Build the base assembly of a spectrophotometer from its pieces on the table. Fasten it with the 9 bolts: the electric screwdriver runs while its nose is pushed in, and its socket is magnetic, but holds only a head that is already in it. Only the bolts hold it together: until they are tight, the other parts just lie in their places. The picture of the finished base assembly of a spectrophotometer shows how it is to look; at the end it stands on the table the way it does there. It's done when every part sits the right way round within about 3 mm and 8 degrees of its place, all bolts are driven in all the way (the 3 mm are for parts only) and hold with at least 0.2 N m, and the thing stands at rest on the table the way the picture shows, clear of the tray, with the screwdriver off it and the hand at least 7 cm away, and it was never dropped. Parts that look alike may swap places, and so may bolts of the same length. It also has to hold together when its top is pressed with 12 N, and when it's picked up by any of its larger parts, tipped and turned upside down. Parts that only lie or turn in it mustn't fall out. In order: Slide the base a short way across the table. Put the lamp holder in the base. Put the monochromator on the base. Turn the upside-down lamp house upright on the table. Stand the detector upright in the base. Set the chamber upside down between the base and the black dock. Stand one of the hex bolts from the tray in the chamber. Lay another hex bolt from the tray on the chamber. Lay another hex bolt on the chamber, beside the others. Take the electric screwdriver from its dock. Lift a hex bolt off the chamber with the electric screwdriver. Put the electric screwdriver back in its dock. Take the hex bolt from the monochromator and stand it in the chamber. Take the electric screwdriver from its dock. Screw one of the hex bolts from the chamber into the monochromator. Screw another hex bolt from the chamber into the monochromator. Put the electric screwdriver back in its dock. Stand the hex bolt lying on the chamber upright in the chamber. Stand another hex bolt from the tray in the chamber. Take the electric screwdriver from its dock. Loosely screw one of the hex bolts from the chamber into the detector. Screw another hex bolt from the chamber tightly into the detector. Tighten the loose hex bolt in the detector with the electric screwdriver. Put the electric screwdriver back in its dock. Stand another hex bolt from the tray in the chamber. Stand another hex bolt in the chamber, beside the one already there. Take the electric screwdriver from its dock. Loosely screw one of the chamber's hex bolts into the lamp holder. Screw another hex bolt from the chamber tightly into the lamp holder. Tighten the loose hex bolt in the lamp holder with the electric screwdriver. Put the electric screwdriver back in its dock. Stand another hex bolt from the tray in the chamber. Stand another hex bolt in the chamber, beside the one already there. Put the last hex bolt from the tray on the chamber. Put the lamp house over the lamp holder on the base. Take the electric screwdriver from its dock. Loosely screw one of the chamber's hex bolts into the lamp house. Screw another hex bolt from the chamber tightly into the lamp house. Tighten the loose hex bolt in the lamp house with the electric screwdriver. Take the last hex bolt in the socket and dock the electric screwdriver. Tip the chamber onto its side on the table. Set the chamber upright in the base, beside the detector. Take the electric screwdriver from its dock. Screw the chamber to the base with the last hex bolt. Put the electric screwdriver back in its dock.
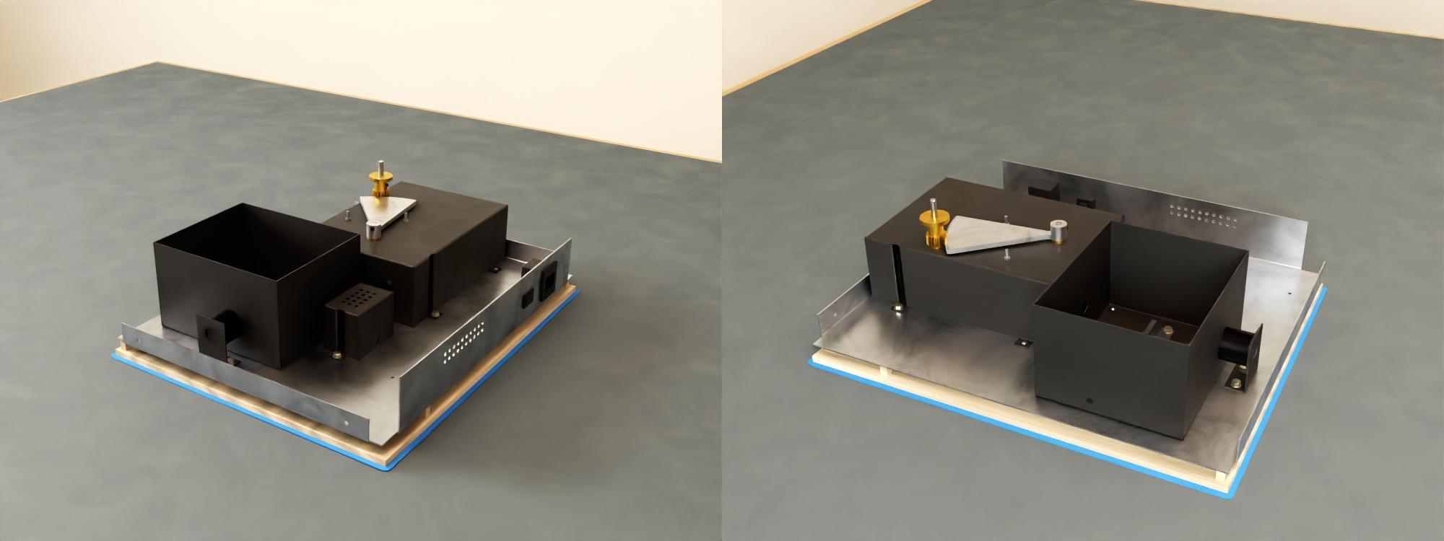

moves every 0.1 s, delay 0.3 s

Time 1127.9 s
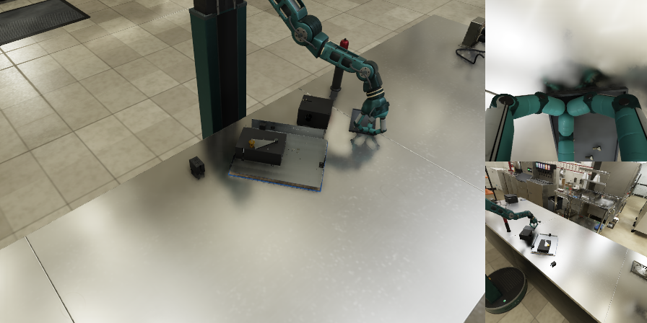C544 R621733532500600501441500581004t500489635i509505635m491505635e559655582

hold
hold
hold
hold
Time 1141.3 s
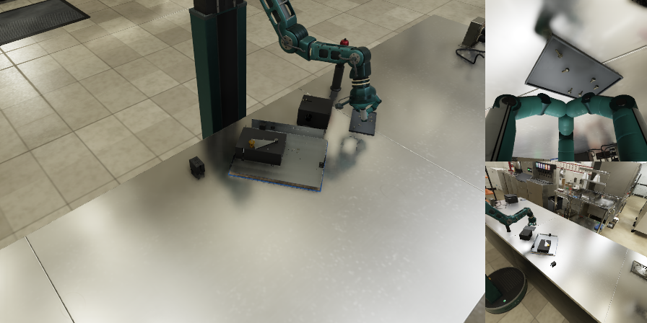C544 R617718540543588521529465589000t500492635i507504634m492504635e547665586

R494492503514529493500i486494487m511495493
R494492503514530493500i486494486m511495493
R493492503514530493500i486493486m511495493
R493492503515530493500i486493486m511496493
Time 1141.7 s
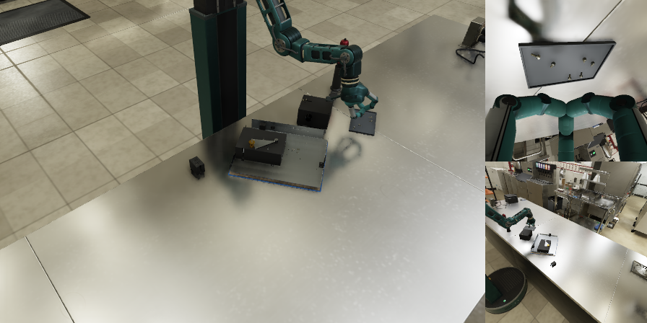C544 R615714541561578514557444560000t500492635i507504635m492504635e541669588

R493492503515530494500i486493486m511496493
R493492503514530494500i486494486m511496493
R493492504514530494500i486494486m511496493
R493492504515530494500i486494486m511496493
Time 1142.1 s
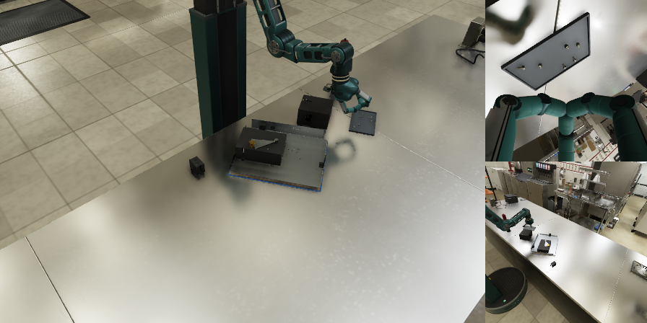C544 R612710542572569499568429517000t500492635i507504635m492504635e536672591

R492493504515529494500i486494486m511496493
R491494504515529494500i486494486m511496493
R490495504516530494500i487494486m510496492
R489497504516530494500i487494487m509497493
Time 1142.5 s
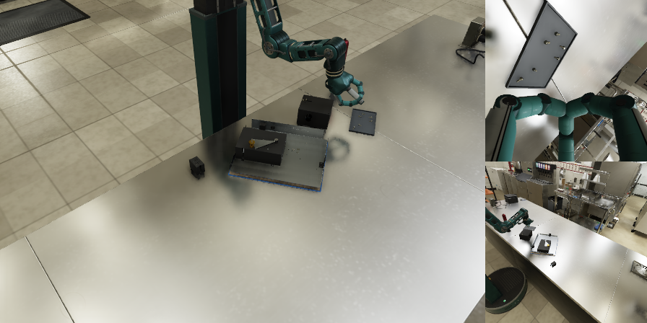C544 R609707543574564480559424472000t500492635i506504634m493504635e532675595

R488497504515530494500t500506496i490494492m509497493
R487497505515530494500m508497493
R486499506516529494500t500504497i492495493m507498495
R485500506516529494500t500503498i493496494m505499496
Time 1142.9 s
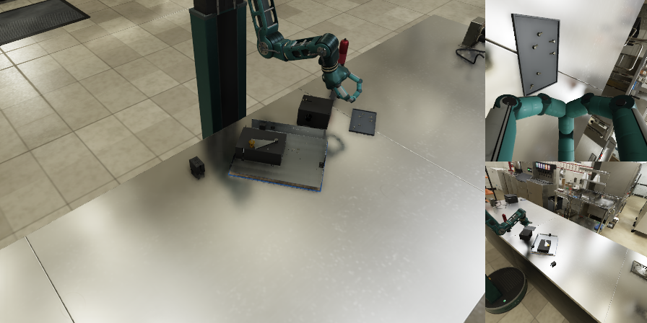C544 R604705545566564462530431435000t500492635i506504634m494503635e527677599

R484500505516529494500t500502499i495497495m504499497
R484500505517529494500t500501500i497498497m502500499
R484500505517529494500t500499501i498499498m500501500
R484501505517529494500m500501500
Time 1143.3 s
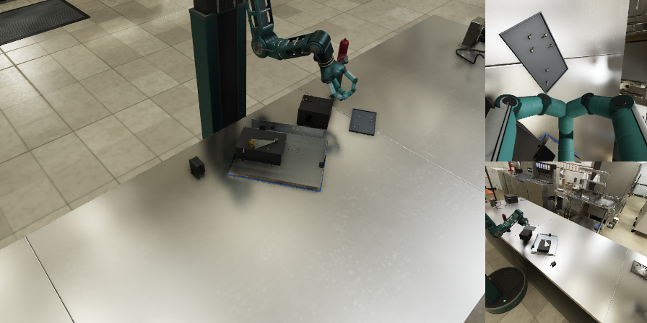C544 R597704547553569451491448415000t500492635i506504634m494504635e522679604

R484502505517529494500t500500499i499499499m501501500
R484502505517529494500t500502499i497498499m503500499
R483502505518528495500m503499499
R483502504518528495500m503499498
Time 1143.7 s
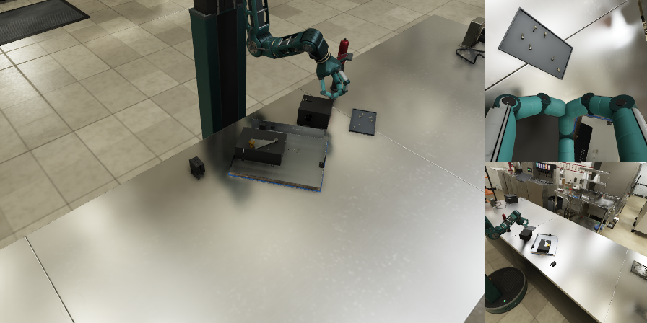C544 R590705550539577450450472418000t500491635i506504634m492504636e517680608

R483503504518528495500m504499498
R483504504518528495500m504499498
R483504505518528494500m504499498
R483504505518528494500m504499498
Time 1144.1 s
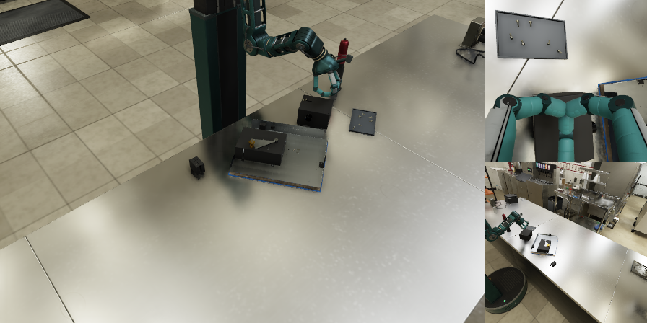C544 R583706552526587459418497443000t500492635i506503635m492504636e514681612

R482506505518528494500m504499497
R482506504518528494500m504499497
R483508504517527495500m504499497
R485509503516525495500t500501500m504499497
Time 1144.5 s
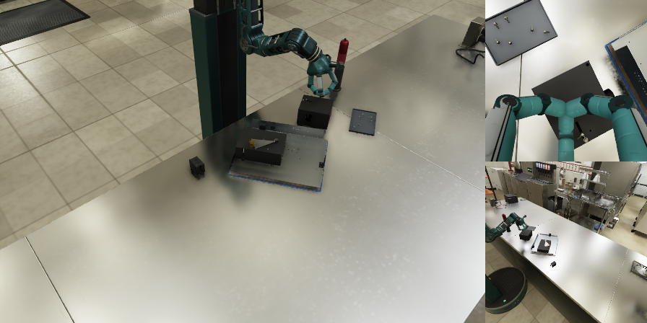C544 R575708555520594474403516483000t500492635i506503635m493504637e510681616

R487509503513521495500m504499497
R490506503509516496500m504499497
R495503502505509498500m505499497
R499501500502503500500i498499499m505499496
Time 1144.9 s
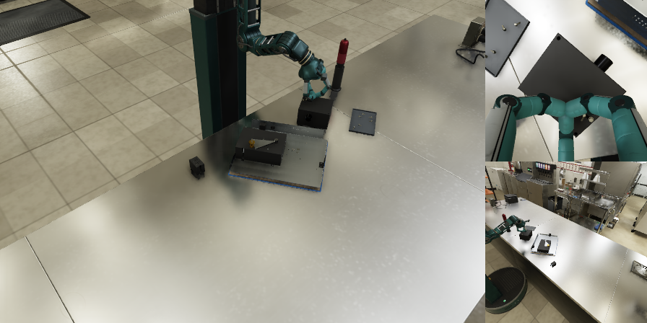C544 R568712557522597489406524524000t500492635i506503635m493504637e507681620

Rm505499496
Rm505499496
Rm505499496
Rm505499496
